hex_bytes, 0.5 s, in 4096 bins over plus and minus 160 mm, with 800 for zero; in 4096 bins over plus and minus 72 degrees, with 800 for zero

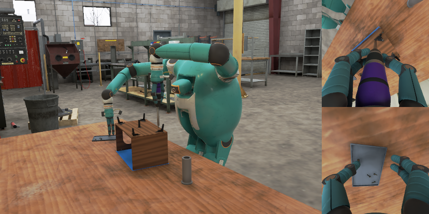R -331 514 1762, 5 99 -16, 28 -17 -95, 70, tips 0 -44 144, 12 43 145, -12 43 145. L -25 250 1372, -3 100 2, -32 1 -95, 21, tips 0 19 144, 12 -19 146, -12 -17 146. Base. Camera 1319, -1 20 98, 100 3 0

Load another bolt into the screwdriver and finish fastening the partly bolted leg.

7FD80180880080080072180080080080080080080080080083D7FD838800800800F39800800800800800800800800800800800800
